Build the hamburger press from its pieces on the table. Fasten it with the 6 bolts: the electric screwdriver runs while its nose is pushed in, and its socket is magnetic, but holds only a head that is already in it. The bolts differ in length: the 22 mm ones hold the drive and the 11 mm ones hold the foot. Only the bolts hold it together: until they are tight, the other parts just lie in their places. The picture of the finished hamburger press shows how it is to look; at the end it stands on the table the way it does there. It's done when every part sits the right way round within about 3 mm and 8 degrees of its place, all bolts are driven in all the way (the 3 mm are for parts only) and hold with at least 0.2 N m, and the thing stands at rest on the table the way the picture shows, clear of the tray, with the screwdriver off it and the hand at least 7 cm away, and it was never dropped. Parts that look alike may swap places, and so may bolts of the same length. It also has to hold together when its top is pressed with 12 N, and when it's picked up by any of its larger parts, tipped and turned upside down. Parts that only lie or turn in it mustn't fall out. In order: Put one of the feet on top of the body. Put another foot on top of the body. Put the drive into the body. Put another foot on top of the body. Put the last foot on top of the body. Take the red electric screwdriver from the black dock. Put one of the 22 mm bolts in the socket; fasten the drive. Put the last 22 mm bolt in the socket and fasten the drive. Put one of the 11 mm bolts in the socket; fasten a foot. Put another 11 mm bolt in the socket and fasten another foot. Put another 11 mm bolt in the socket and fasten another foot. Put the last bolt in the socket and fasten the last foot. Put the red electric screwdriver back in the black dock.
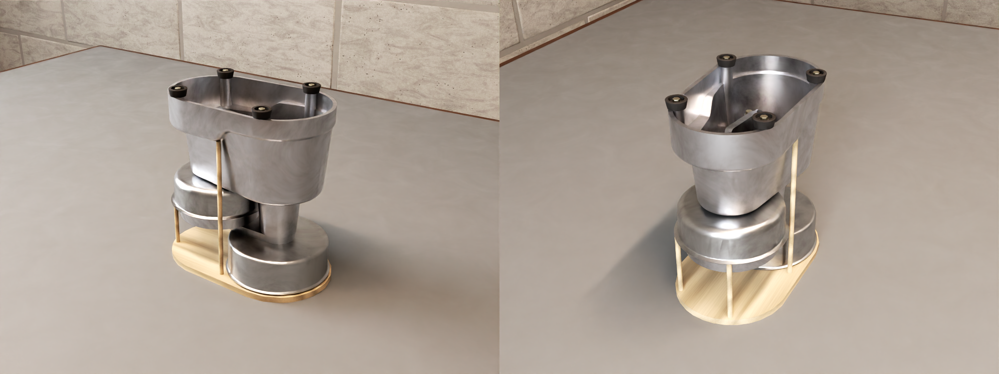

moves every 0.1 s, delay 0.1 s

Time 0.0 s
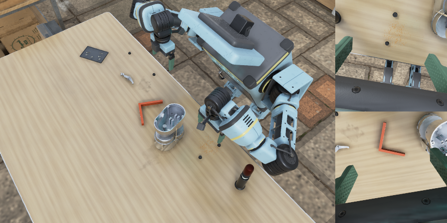C556 R498741484500600500559500419110e473722547 L546763406500600500442500581110e601741364

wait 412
L500501500
R500501500
Le502497500
Re500495503
R500501500e500492504 L500501500e504493500
Re500492505 Le505493500
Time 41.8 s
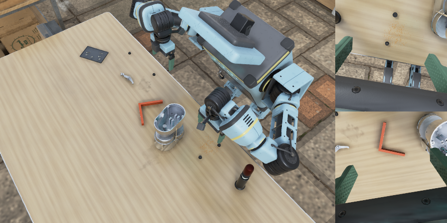C556 R498741484500600500559500419110e473720548 L546763406500600500442500581110e602739364

Re500491505 Le506491501
Re500491505 Le506490501
Re501489506 Le507488502
Re501488506 L500502500e507488502
Re502487507 Le507487503
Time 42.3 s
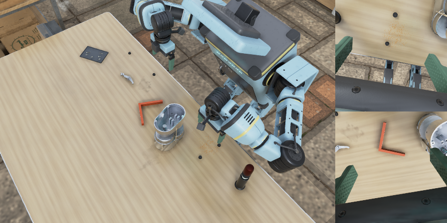C556 R498741484500600500559500419110e473714551 L546763406500600500442500581110e606733364

Re503487507 Le507486503
Re504486506 L500500500e508485504
R500501500e504487506 Le507486504
Re505487506 Le507486505
Re505489505 L500500500e506488505
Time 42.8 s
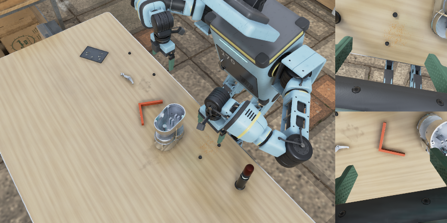C556 R498741484500600500559500419110e475708554 L546763406500600500442500581110e609726366

R500499500e505489505 Le506488505
L501500500
R500498500e503492503 L500498500e503492503
hold
hold
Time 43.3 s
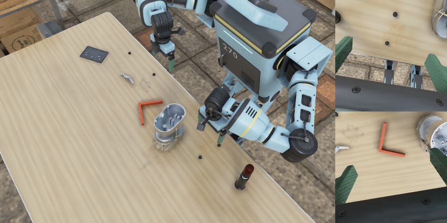C556 R498741484500600500559500419110e478702556 L546763406500600500442500581110e612720368

hold
hold
hold
hold
hold
hold
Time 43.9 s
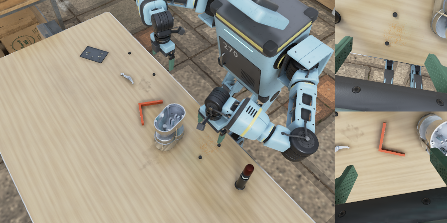C556 R498741484500600500559500419110e477702556 L546763406500600500442500581110e612720368

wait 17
L500502500499503500460
L500507501498510501460
L500515502495520502460
L500523502492532503460
L500528503490540503460e503507501
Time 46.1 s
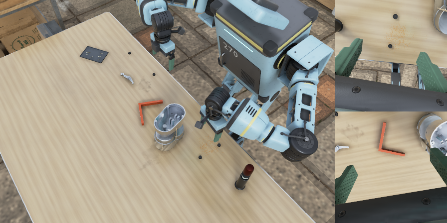C556 R498741484500600500559500419110e477702556 L546766407498600497455502589076e612722368

L500530504488544502473
L500531504486545500500
L501533504484545498500
L500531504483544497500e494506502
L500531504483544495500
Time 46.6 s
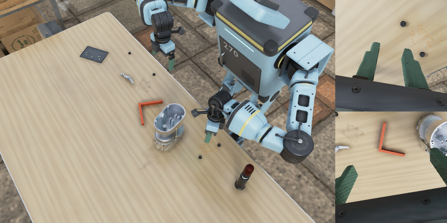C556 R498741484500600500559500419110e478702556 L546785409485596477542528586035e610727370

L499531504482543493500
L500531505481542492500e484505506
L500531504479541490500
L500530504478540489500
L501529505478538487500e473503512
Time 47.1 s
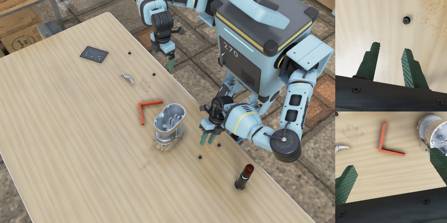C556 R498741484500600500559500419110e478702556 L546800411474588461590537524035e604730372

L501529505477536486500
L500527504478533486500
L500522502482526488500
L500515501487518491500e487509511
R500500500 L501509501492510494500e497510505
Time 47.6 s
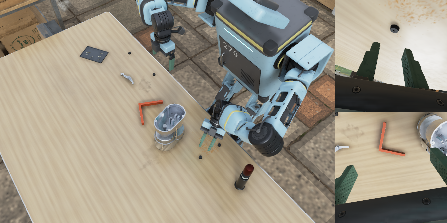C556 R498741484500600500559500419110e478702556 L546816413463576447586506450035e588734382

L501504501496505497500
L500501501
hold
hold
hold
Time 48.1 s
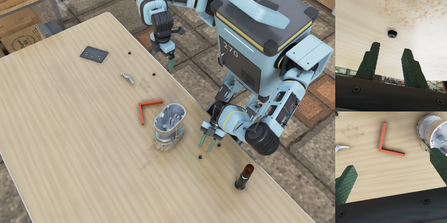C556 R498741484500600500559500419110e478702556 L546818413462575445583500444035e588735382

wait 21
L499501499e503503499
L497506495e509509498
L495512491e512514497
L492516488
L492517488
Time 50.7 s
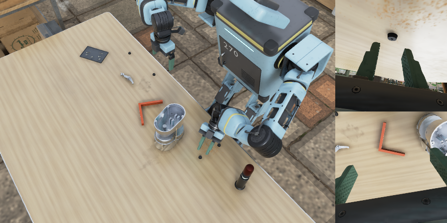C556 R498741484500600500559500419110e478702556 L544823410463575445583500444035e591740381

L492513490
L495510493
L498505496
hold
L500500500
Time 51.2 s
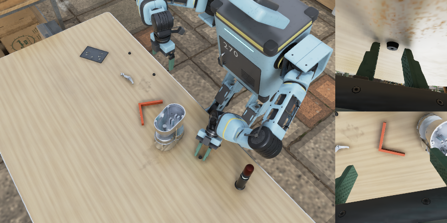C556 R498741484500600500559500419110e478702556 L542827407462575445583500444035e592741382

L500500501500500500466
hold
L500500500
hold
hold
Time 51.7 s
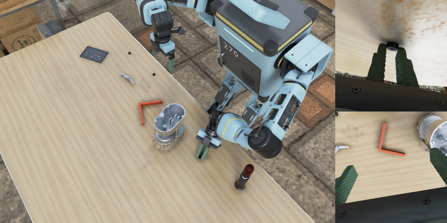C556 R498741484500600500559500419110e478702556 L542827407463575445583500444016e592741382

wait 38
R500500500500500500460
R501500499499500499460 L500494500
R502500496497500497460 L500485500
R504499493495501494460 L500471501501499500500
R506498489492502490460 L499458502503498501500
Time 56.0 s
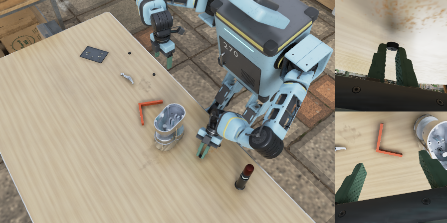C556 R499741482505600496558494419065e477703557 L542820407463575445583501444016e593737380

R508498485489502487466 L496453507512495505500
R510498483488502486500 L492454513522491510500
R510497482487502485500 L489456519531487512500e530479483
R510496482487502484500 L487456523537483512500
R510496482487502484500 L487455525540482510500
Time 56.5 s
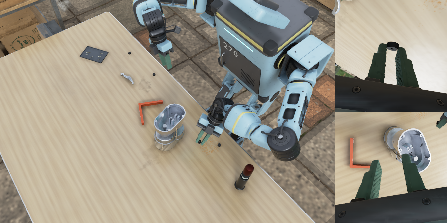C556 R504739473530591473549461422031e477711561 L537795415457587475589535470016e606725371

R510496482487502484500 L487455526541481508500
R510496482487502484500 L486453526542481506500
R509496482487501483500e501516506 L485452527542481503500e518492495
R508495483487501483500 L485452526543482500500
R508495484488502484500 L485451526543483497500
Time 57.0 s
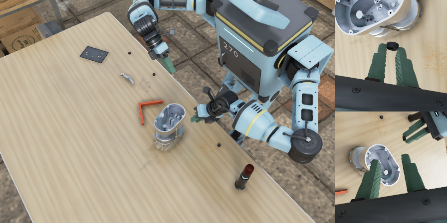C556 R509736463555568452529430435031e478720564 L530768430451583527585539535016e618721367

R509495483488502484500 L486451525543484494500
R509494483487501483500 L487451524543486492500
R508494484488501484500 L488453522540488491500
R507494486489501486500 L489459519535491490500e495506502
R505494489491501488500 L491468515528494492500
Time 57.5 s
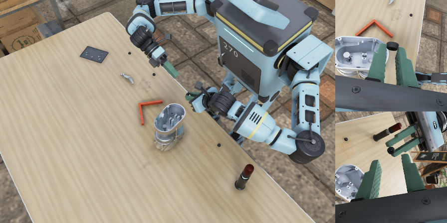C556 R513733454569537438505412452031e479732563 L524742442450554568573484566016e617724367

R504496491493500490500 L494477510520496494500
R503498493495500493500 L497488506511498496500
R502498496497500495500 L498495502505499499500
R501499499 L499499501
hold
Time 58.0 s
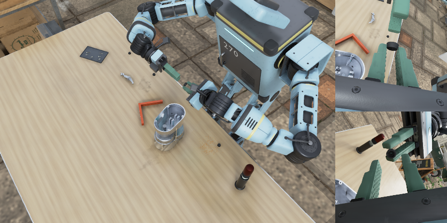C556 R515732451572523435493409460031e481738561 L522736445450543576569466564016e616726368

hold
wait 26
R502501497
R508502492499501500500
R512503489
R513504489
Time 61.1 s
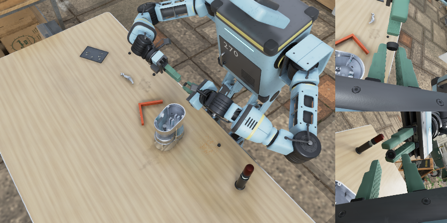C556 R516732449572523435493408460031e481738560 L522736445450543575569467564015e616726368

R511504490
R508503493
R504501496
hold
hold
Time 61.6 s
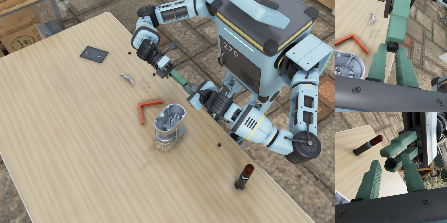C556 R521734445572523434493408460031e481740556 L522736445450543575569467564015e616726368

R500500500500501500468
hold
hold
R500500500
L500500500
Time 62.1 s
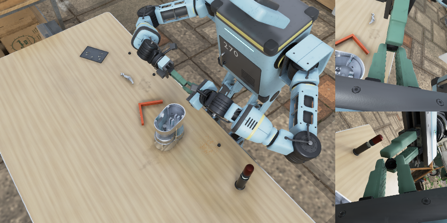C556 R521734445571523434493408460016e481740556 L522736445450543575569467564015e616726368

hold
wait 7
L500500500500500499517
hold
L500500500500500500500
hold
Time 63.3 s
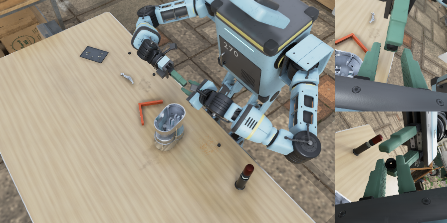C556 R521734445571523434493408460016e481740556 L522736445451543575569466564032e616726368

L502498496
L506495490
L511491484
L515489481
L513489482
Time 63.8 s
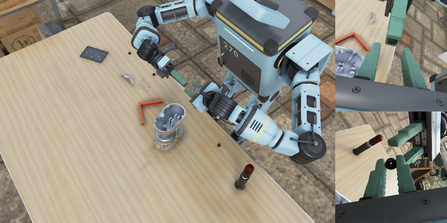C556 R521734445571523434493408461016e481740556 L525733440451543575569466564032e620725367

L508493489
L503497495
hold
hold
hold
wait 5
